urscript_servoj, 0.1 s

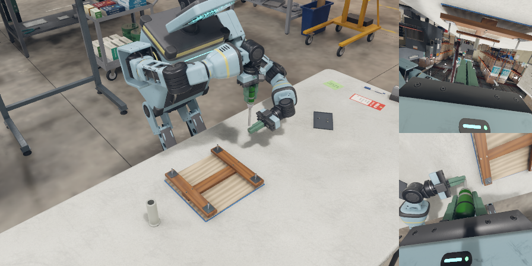R joints 127 7 -84 84 -79 98 -95, 479 26 310, 0 0 -100, -12 -99 0, 31. L joints 65 35 -54 90 126 -57 100, 482 36 135, -12 -97 -21, 99 -12 0, 2. Torso joints 422. Base. Camera 1406 -919 1122, -65 47 -60, 61 79 -4
servoj([2.2175, 0.1277, -1.4738, 1.4584, -1.3726, 1.7127, -1.6657]) # right
rq_move(182) # right
servoj([1.1411, 0.6090, -0.9363, 1.5640, 2.1934, -0.9988, 1.7474]) # left
rq_move(251) # left
set_torso([0.422])
set_base([0.000, 0.000, 0.0000])

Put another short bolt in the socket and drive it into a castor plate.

servoj([2.2075, 0.1290, -1.4738, 1.4596, -1.3819, 1.7107, -1.7283]) # right
rq_move(255) # right
servoj([1.1419, 0.6095, -0.9370, 1.5641, 2.1922, -0.9989, 1.7479]) # left
rq_move(254) # left
